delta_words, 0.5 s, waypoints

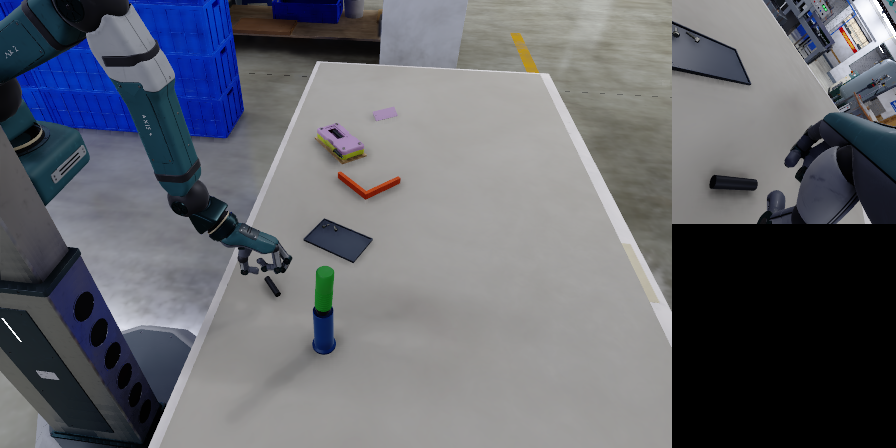R -149 727 661, 10 98 -16, 99 -11 -6, 19, tips 17 23 106, 17 70 108, 6 44 74. Base. Camera 1551, 0 66 75, 100 0 0

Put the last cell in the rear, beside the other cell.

R right 5 down 4 away 4 tipnear 15 ccw 16 close 8t501506499i502492498m500500498
